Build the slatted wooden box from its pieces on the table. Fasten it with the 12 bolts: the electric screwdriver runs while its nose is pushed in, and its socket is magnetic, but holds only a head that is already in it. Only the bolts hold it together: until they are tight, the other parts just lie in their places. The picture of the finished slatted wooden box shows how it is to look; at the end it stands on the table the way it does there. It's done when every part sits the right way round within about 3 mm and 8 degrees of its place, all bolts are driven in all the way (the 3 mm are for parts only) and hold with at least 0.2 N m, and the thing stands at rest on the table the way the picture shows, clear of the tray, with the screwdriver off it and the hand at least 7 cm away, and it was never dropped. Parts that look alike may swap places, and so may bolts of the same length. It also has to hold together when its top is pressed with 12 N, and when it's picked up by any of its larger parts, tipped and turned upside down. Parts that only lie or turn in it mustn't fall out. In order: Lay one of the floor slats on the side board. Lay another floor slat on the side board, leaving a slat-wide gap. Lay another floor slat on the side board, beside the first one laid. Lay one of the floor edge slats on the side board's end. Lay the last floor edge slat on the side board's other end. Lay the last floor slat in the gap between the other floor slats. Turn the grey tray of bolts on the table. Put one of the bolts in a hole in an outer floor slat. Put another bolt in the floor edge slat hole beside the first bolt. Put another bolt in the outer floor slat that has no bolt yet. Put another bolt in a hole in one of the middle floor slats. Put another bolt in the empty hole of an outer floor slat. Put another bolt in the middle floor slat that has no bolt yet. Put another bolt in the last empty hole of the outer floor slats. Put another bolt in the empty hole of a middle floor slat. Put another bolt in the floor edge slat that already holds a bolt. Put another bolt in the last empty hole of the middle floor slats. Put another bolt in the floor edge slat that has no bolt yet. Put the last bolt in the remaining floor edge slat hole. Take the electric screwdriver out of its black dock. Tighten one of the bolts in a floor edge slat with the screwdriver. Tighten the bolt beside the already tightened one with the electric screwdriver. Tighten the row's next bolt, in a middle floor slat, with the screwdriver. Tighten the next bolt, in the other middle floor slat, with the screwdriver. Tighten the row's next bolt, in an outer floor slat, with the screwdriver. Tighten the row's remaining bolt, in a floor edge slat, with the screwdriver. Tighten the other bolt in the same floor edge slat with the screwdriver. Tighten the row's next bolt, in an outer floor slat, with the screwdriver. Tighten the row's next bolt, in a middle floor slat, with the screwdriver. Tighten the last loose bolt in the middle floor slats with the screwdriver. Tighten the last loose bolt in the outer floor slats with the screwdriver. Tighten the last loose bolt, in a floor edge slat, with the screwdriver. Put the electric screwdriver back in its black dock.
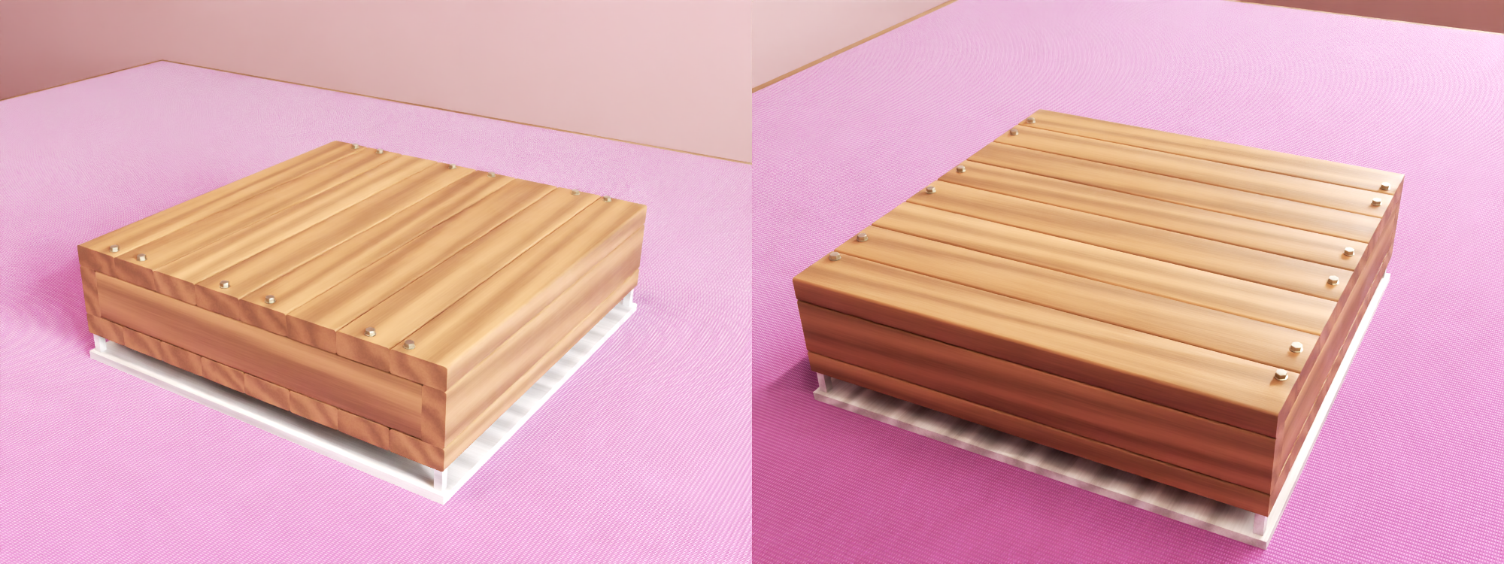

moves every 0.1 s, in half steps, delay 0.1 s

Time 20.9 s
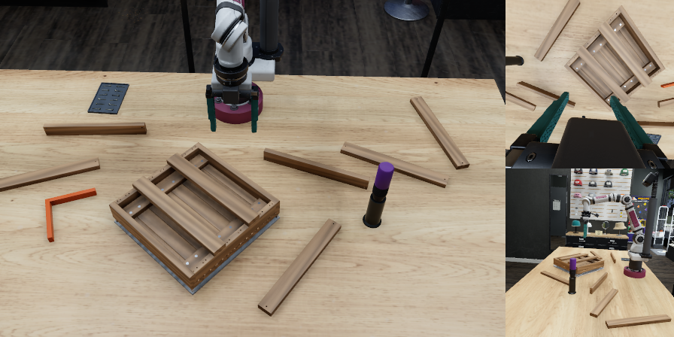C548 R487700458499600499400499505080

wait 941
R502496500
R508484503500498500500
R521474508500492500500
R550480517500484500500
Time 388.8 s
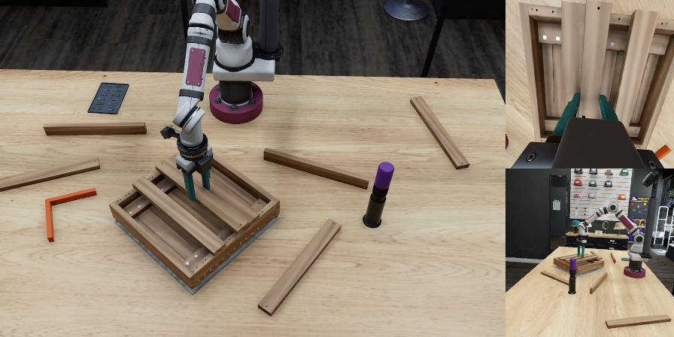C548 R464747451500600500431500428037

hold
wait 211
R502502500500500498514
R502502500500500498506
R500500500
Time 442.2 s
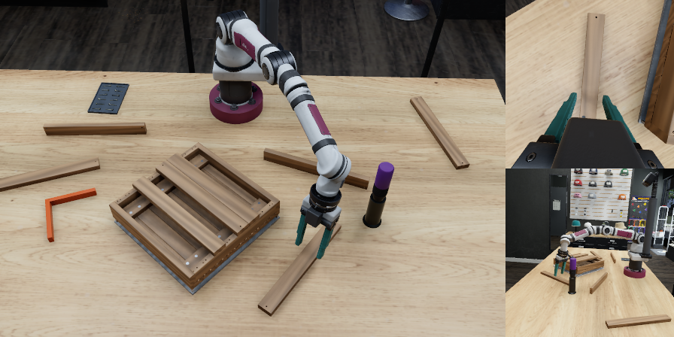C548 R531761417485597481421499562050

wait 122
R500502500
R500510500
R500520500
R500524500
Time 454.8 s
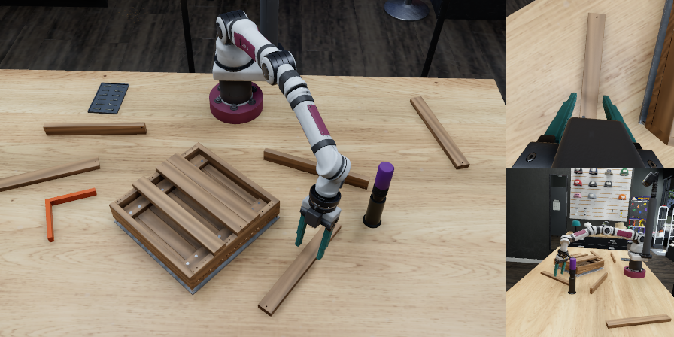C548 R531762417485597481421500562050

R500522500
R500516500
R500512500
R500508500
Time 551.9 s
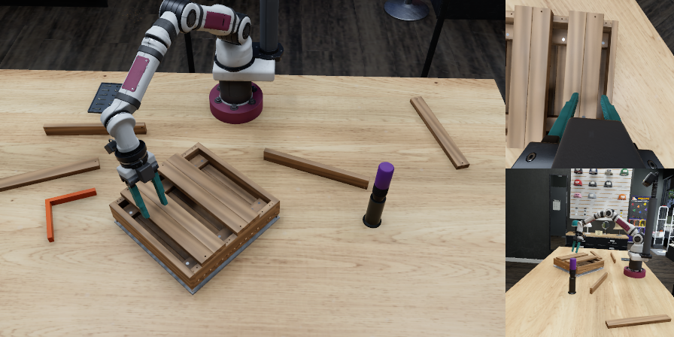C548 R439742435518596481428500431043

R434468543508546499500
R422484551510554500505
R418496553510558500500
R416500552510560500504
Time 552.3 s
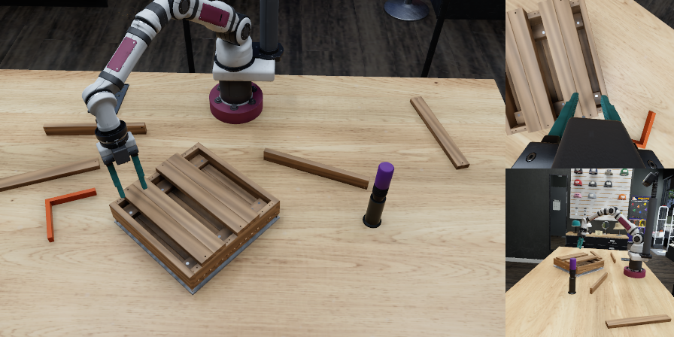C548 R424736445512597481408504460043

R415506554510560500500
R415510556510560500500
R415514554508560501500
R413516554508560501503
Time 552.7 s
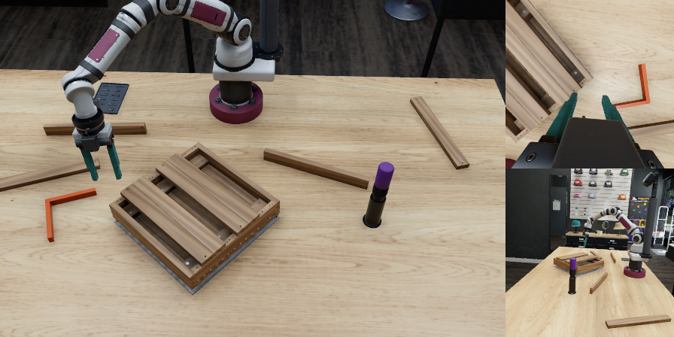C548 R406737456505598483400506504047

R413518554508560501500
R415522554506560501500
R415524554506558503500
R415526554506558503500
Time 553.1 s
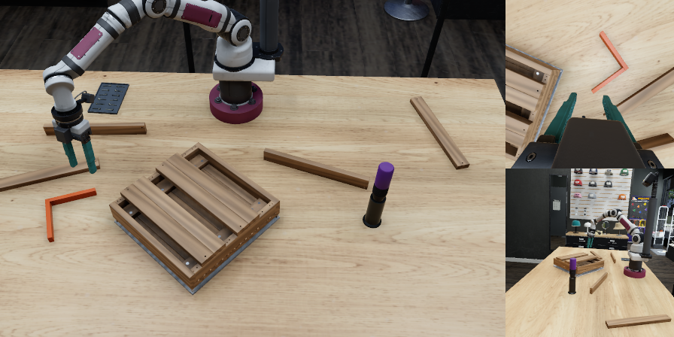C548 R388741468499599487412505547050

R416530552506560503500
R418536553503560505500
R420542551503558505500
R425548548503556505500
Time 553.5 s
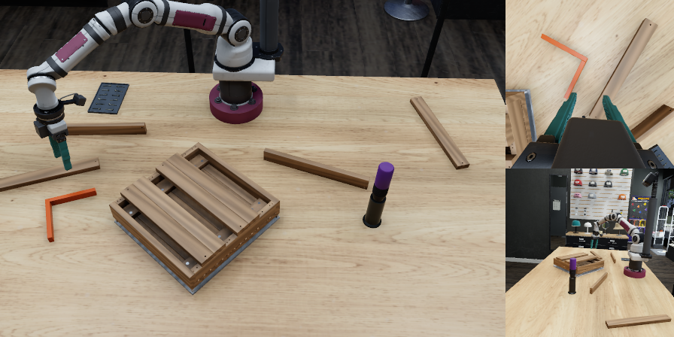C548 R370748479493599492440502580050

R434552541501546504500
R450550532501534504500
R470542519501522504500
R484530507
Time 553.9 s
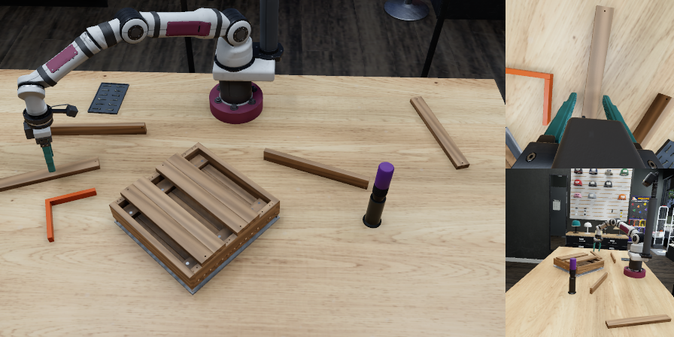C548 R358758487489599496468500595050

R493514503
hold
hold
R500500500500502500500
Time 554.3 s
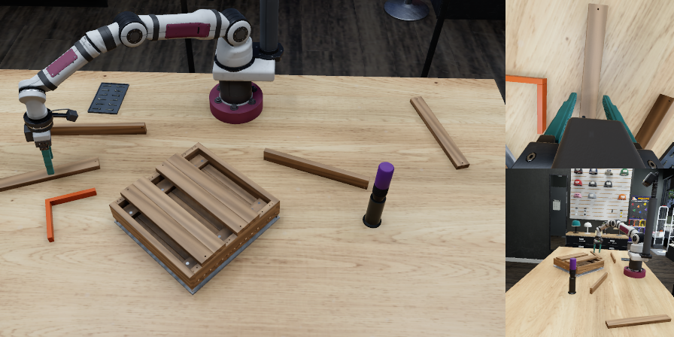C548 R356761488488599496470500595050

hold
hold
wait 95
R500508500
R500518500
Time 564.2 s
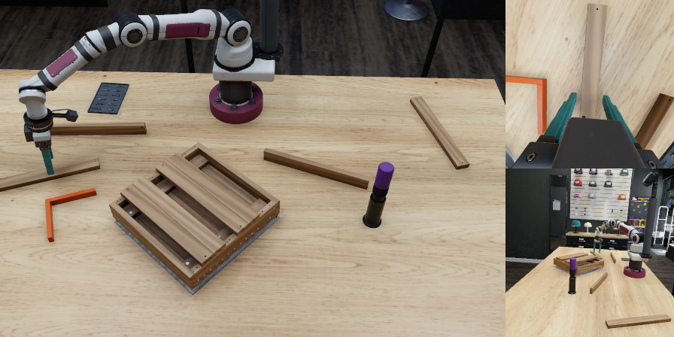C548 R356761488488599496470500596050

R500524500
R500522500
R500518500
R500514500
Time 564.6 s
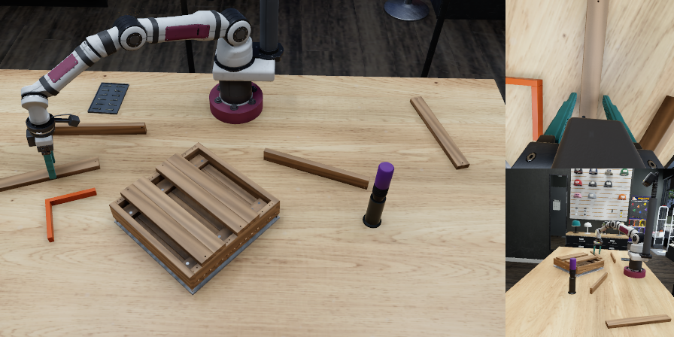C548 R356766488488599496470500596050

R500510500
hold
hold
R500500500500500500460
R500500500500500500460
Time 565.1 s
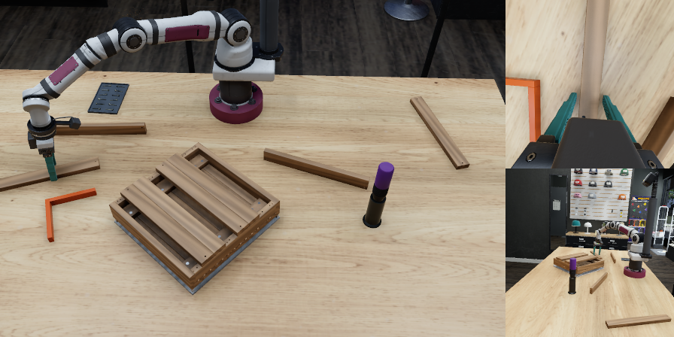C548 R356768488488599496470500595050

R500500500500500500460
R500498500500500500460
R500500500500500500490
R500500500500500500490
R500500500500500500490
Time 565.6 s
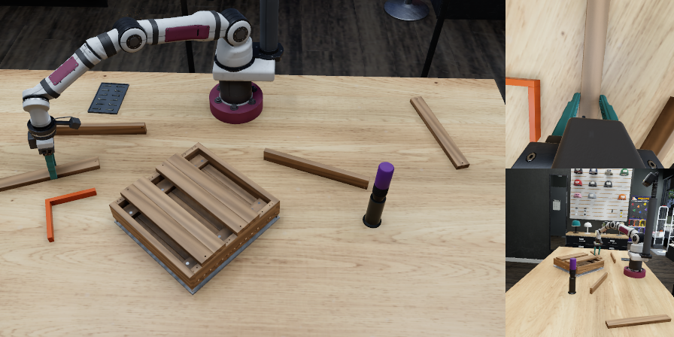C548 R356768488488599496470500595037

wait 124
R500492500
R500476500
R514462500506500501500
R542452503520502500500
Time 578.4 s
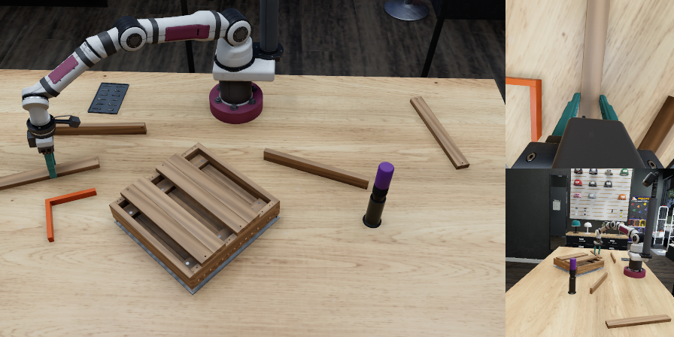C548 R356765488488599496470500596037

R565446509536502500500
R582446517548504504500
R586442521554504516500
R577436522554502526500
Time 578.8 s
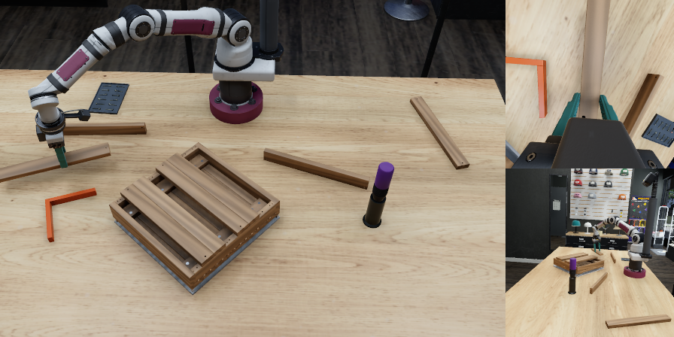C548 R369755490486597519472478594037

R564430517551500535500
R551422509545496544500
R543418499536492551500
R535418488527488555500
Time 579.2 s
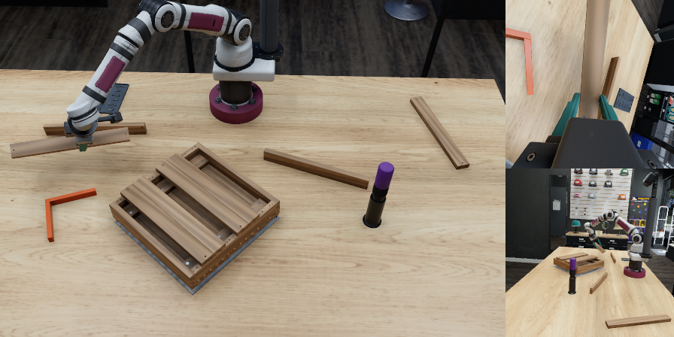C548 R383740493462578550483441579037

R530420477518484558500
R531424465510478559500
R532434457502474555500
R533448453496474548500
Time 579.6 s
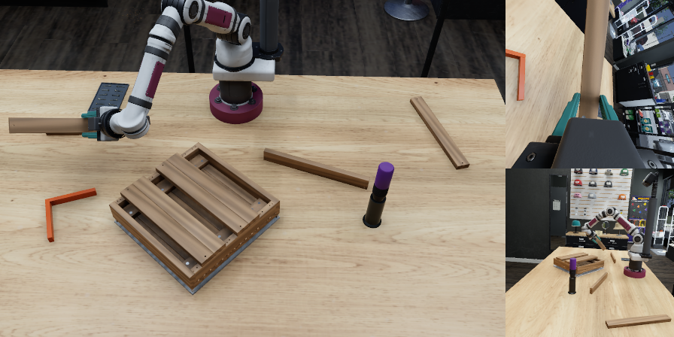C548 R390723488429548551502428570037

R528470456493478537500
R519496471496484524500
R511508486498492514500
R503506494
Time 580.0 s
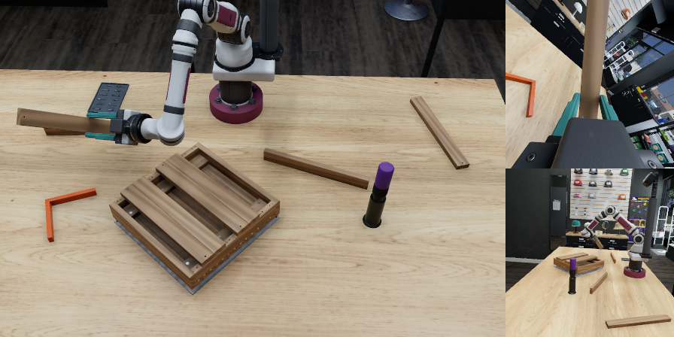C548 R396716480411527537510433573037

R500502498498498500500
hold
R500500500500500500500
hold
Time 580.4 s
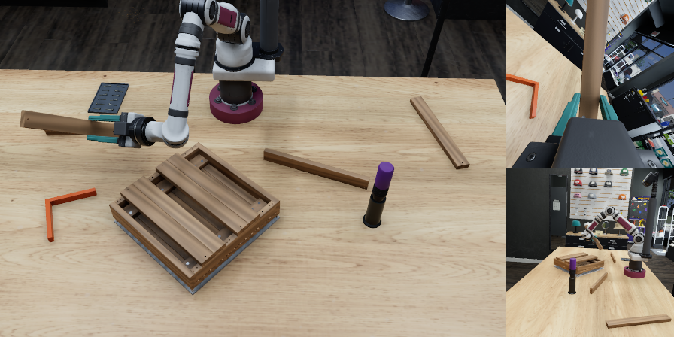C548 R396717479410525535510434574037

hold
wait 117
R502494500502500500500
R510484504505500497500
R523474506510500488500
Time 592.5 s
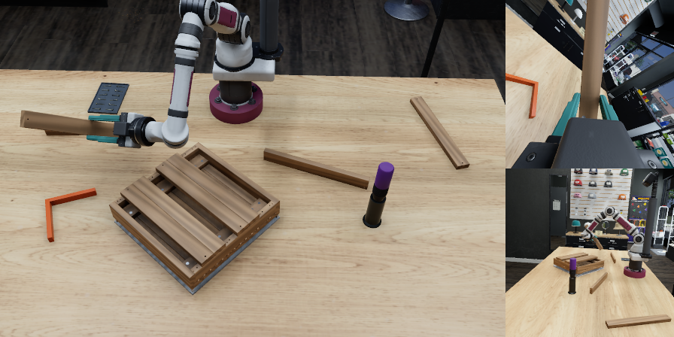C548 R396717479410525535510433574037

R543472510519498475500
R561474513526496466500
R572480517532494459500
R576486517535490453500
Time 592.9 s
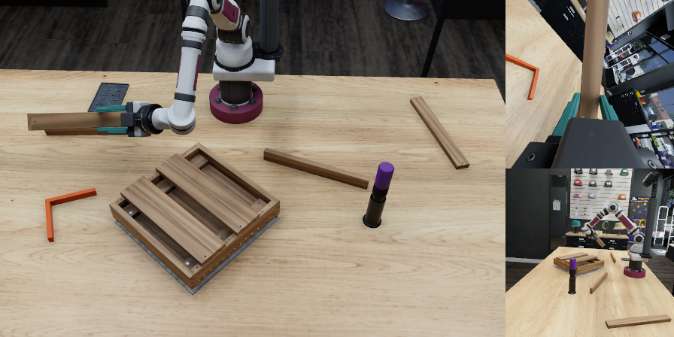C548 R405711481414535537496424564037

R575490515533488451500
R571494512529486450500
R567498512527482450500
R563502511525480450500
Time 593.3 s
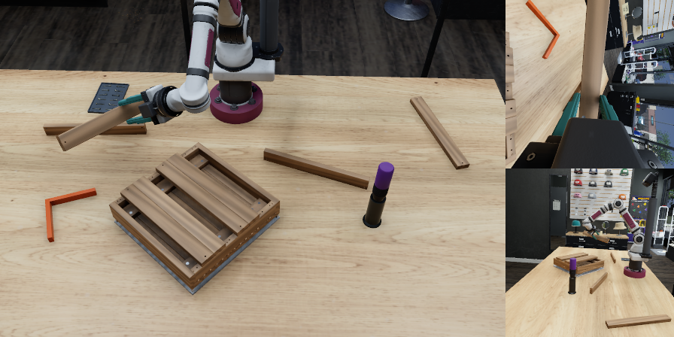C548 R421709484426554540463418543037

R561506509521476449500
R558508506517474450500
R556510504515472450500
R555514501511470449500
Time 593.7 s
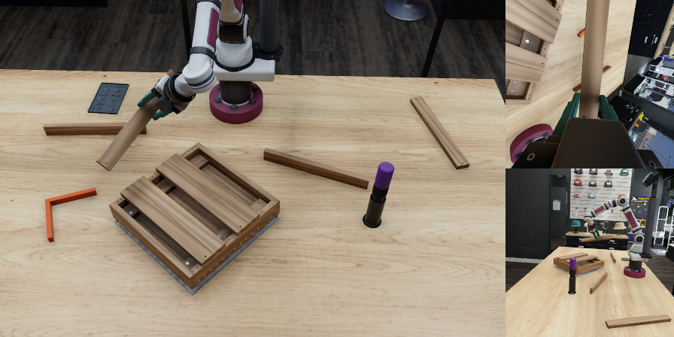C548 R434710486443572538429433520037

R551518497507466450500
R550522495504464452500
R548524492500462453500
R547528488496462455500
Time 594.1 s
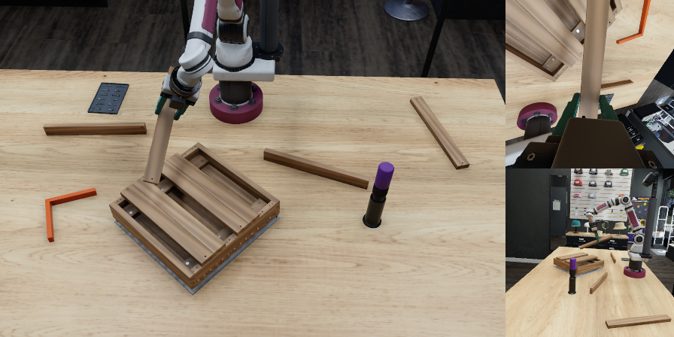C548 R446714486463587532407462495037

R546532482491460458500
R547538476487458459500
R550542470482456462500
R553548465478456466500
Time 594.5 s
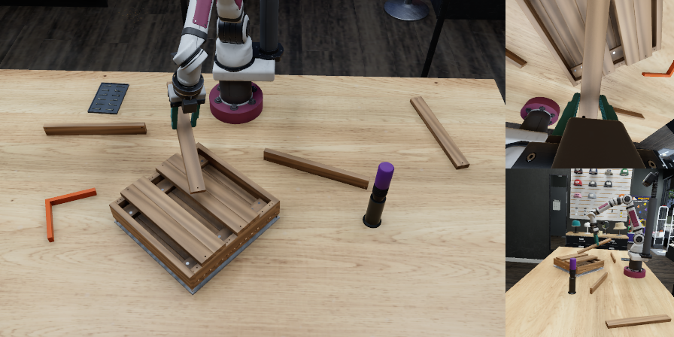C548 R456721482485597519406492467037

R556556459473456471500
R554560457472458475500
R550562458475464481500
R538554466480474488500
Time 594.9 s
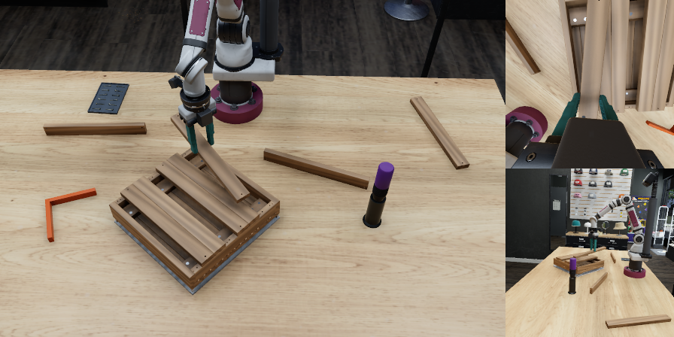C548 R467733474503600500421503438037

R522542479487486494500
R510528492492494497500
hold
R500504500
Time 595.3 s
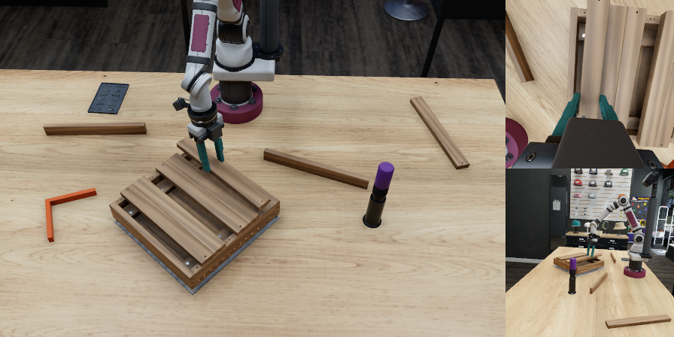C548 R473742469509599491430500428037

hold
R500500500
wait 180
R500506500498500498500
R500514498
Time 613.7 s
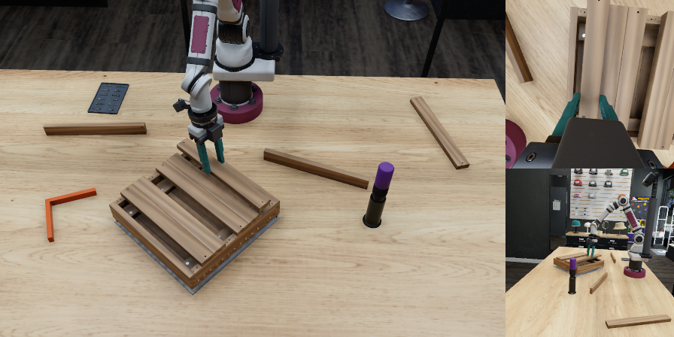C548 R473743469509599491430500428037

R500516498498500498500
R500512498
R498510500
R496508497
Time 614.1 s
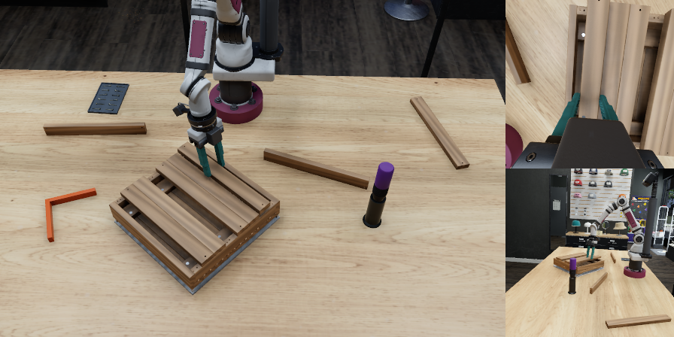C548 R473746469511599490430500428037

R498504498
hold
hold
hold
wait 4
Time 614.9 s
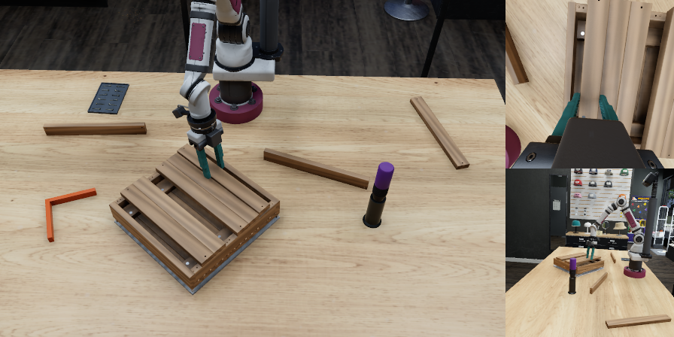C548 R473747469511599490430500428037

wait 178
R500500500
R500502500500500500514
R500502500500500500506
R500500500
hold
hold
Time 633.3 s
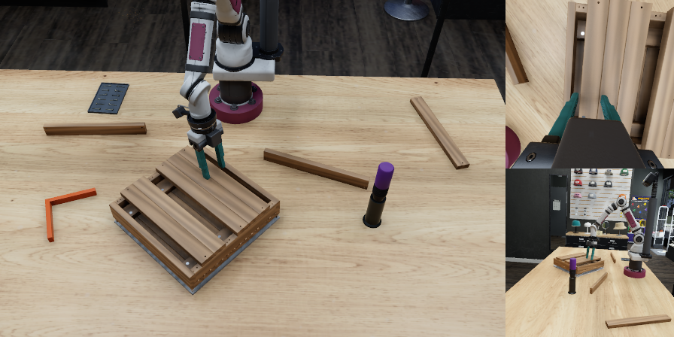C548 R473747469511599489431500428043

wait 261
R500496500
R500482500
R508468501500498500500
R533460510502494500500
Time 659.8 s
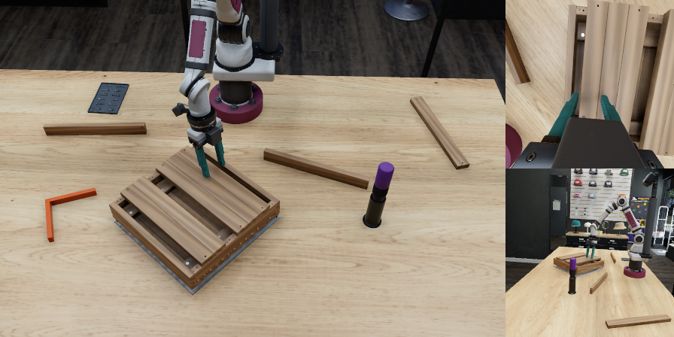C548 R473744469511599489431500428043

R562460517504490501494
R583474523506488503500
R595490525508486503489
R599502528508484503500
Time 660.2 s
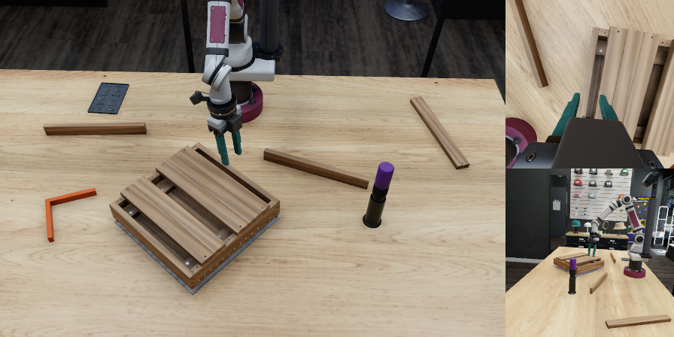C548 R487738472509599493436500423032

R601508528506482503494
R600514530504484503500
R600518530504484503500
R600522530504484503500
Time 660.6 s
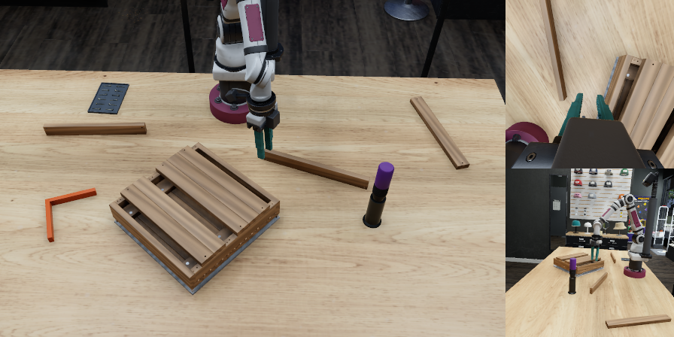C548 R508740479505600497445500416026

R599528528504484503500
R595534527504484503500
R591538526502486502500
R579544522500488500500
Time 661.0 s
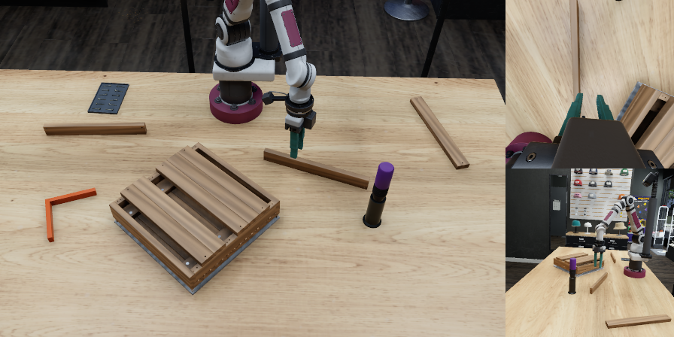C548 R529746484501600500456500410026

R564548519500490500500
R541542511500492498500
R522532504
R506518501
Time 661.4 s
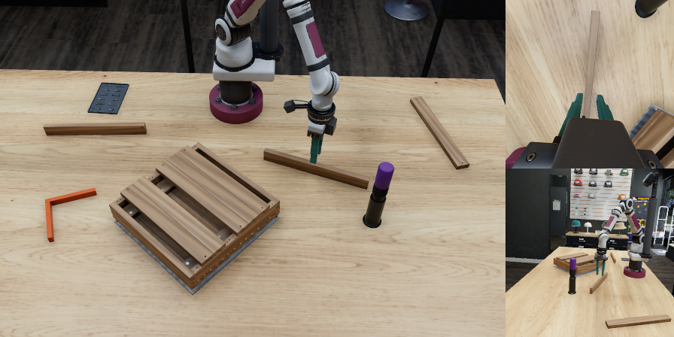C548 R540755488500600500462500408026

hold
R500500500
hold
hold
hold
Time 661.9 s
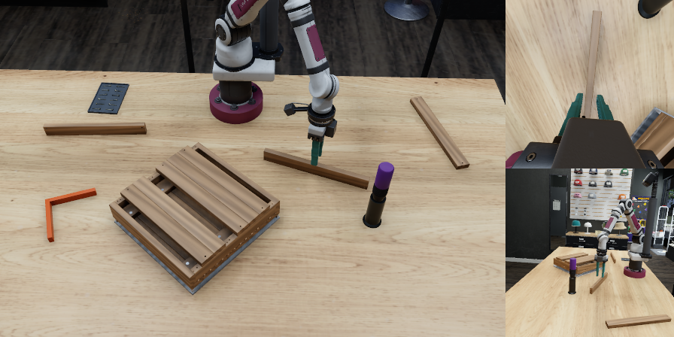C548 R541756488501600500462500408026

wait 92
R500502500
R500514502
R500526502
R500532502
R502530502
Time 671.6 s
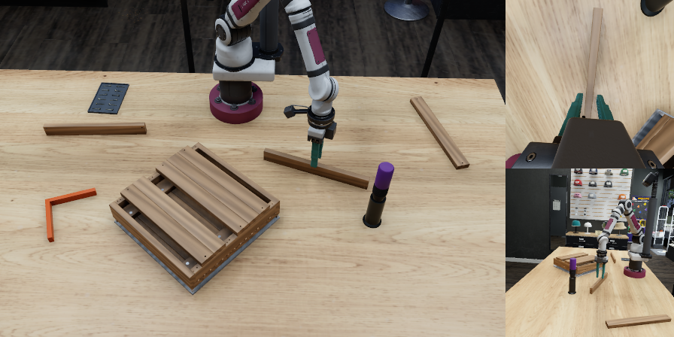C548 R541759488501600500462500408026

R503520509
R506506513
R507500516
R507500517500500500504
